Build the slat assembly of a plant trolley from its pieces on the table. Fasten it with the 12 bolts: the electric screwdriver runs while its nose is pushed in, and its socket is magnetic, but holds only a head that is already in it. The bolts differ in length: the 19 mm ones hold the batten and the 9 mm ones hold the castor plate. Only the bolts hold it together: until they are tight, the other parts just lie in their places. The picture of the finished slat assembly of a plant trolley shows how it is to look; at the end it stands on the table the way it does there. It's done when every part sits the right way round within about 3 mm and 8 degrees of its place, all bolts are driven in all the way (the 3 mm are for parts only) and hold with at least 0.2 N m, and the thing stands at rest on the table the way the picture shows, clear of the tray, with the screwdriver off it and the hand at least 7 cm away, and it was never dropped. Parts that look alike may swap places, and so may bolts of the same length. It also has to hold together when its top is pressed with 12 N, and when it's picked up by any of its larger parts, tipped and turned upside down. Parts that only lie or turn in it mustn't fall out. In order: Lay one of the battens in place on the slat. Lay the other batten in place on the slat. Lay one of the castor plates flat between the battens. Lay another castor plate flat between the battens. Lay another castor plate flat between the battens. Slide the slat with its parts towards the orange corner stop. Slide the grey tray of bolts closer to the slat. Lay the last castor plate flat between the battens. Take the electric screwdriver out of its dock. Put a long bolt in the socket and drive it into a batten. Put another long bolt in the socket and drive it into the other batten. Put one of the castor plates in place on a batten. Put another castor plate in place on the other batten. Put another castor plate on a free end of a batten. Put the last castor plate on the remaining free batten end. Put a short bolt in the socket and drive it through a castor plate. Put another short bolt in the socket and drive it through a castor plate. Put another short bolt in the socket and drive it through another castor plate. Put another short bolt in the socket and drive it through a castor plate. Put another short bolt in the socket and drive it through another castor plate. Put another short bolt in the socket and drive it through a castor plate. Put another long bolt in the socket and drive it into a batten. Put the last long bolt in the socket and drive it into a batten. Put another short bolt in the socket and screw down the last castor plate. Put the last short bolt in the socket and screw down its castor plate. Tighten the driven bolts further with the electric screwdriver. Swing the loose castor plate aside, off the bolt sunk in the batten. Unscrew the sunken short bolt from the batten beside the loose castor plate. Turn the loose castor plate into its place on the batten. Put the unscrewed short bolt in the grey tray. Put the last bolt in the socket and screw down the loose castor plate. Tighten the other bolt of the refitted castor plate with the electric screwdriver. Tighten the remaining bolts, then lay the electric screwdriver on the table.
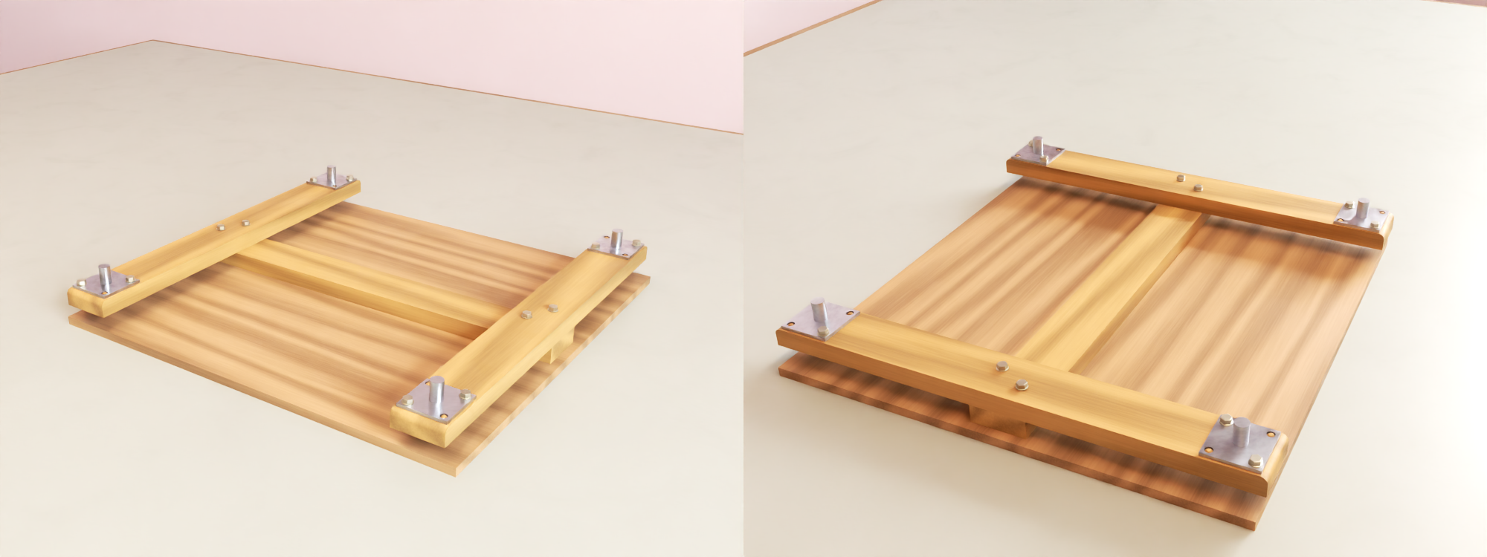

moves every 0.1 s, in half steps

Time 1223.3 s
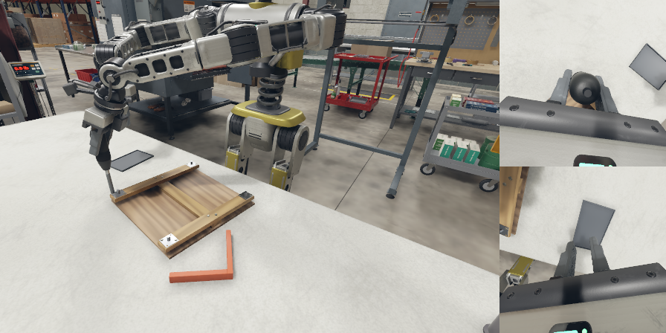C530 R397583462500600500400500501024e395518533 L404580407459591504510500599035e496514415

hold
hold
hold
hold
hold
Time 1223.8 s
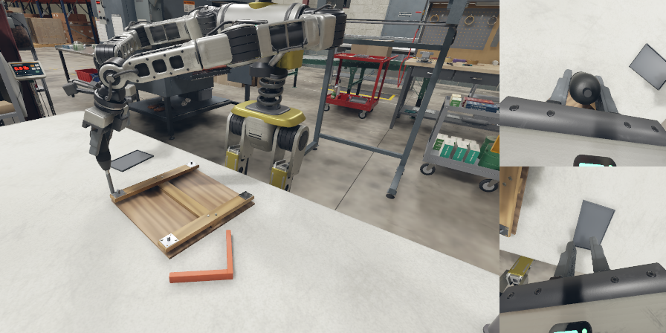C530 R397583462500600500400500501024e395518533 L404580407459591504510500599035e496514415

hold
hold
hold
hold
hold
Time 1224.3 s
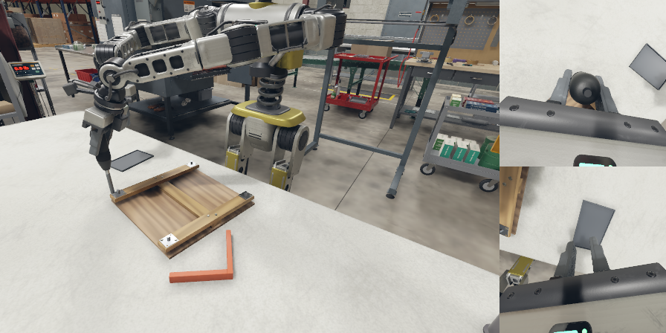C530 R397583462500600500400500501024e395518533 L404580407459591504510500599035e496514415

hold
hold
hold
hold
hold
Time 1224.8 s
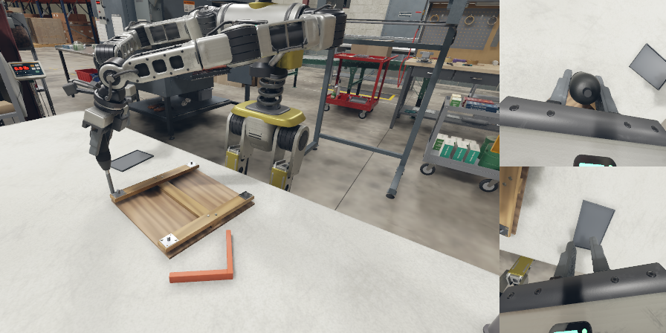C530 R397583462500600500400500501024e395518533 L404580407459591504510500599035e496514415

hold
hold
hold
hold
hold
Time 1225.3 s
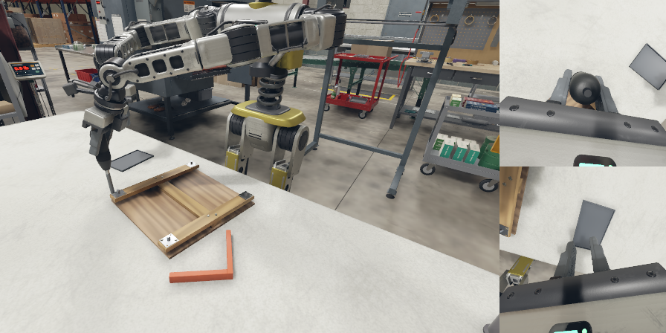C530 R397583462500600500400500501024e395518533 L404580407459591504510500599035e496514415

hold
hold
L502502501
L502504501
L502506501
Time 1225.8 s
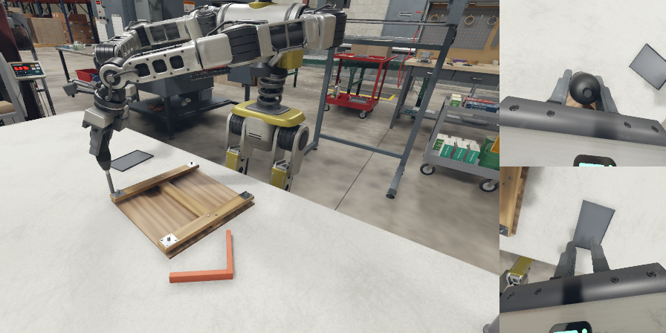C530 R397583462500600500400500501024e395518533 L404580407459591504510500599035e496514415

L502510501
L502512501
L502510501
L502512501
L502512501
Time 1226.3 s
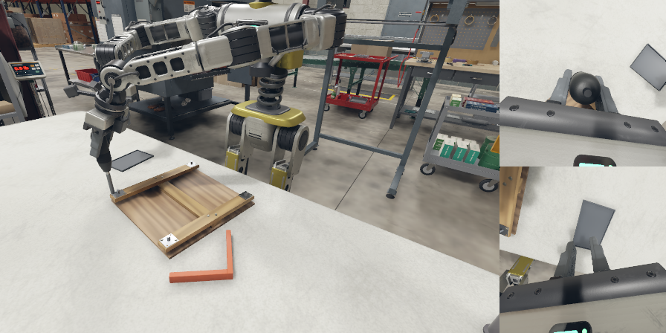C530 R397583462500600500400500501024e395518533 L404582407458591504510500600035e496515416

L500512500
hold
hold
hold
hold
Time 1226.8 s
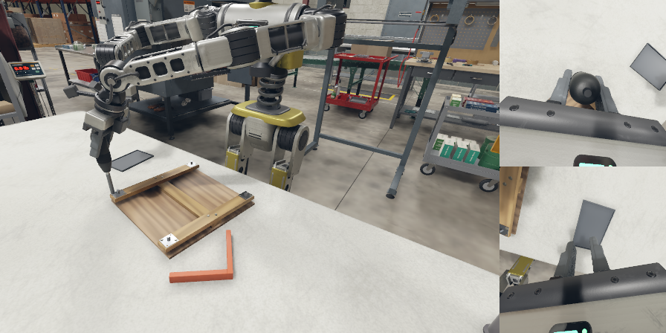C530 R397583462500600500400500501024e395518533 L404582407459591504510500599035e495516416

hold
hold
hold
hold
hold
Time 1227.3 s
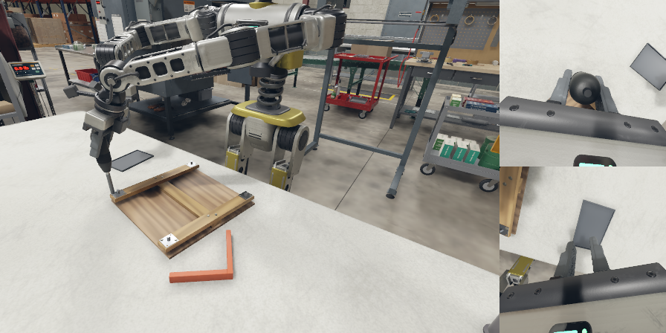C530 R397583462500600500400500501024e395518533 L404582407459591504510500599035e495516416

hold
hold
hold
hold
hold
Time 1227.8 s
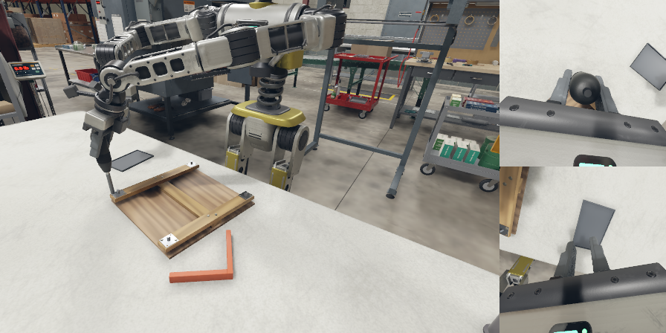C530 R397583462500600500400500501024e395518533 L404582407459591504510500599035e495516416

hold
hold
hold
hold
hold
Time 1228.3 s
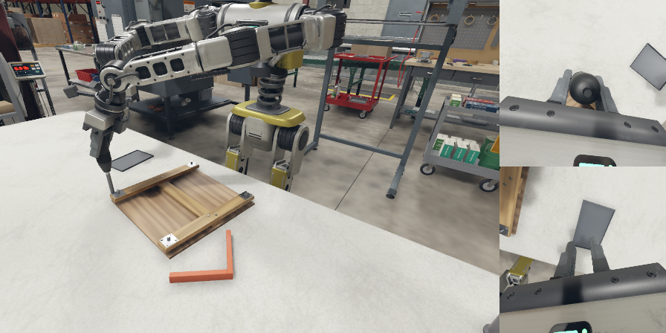C530 R397583462500600500400500501024e395518533 L404582407459591504510500599035e495516416

hold
hold
hold
hold
hold
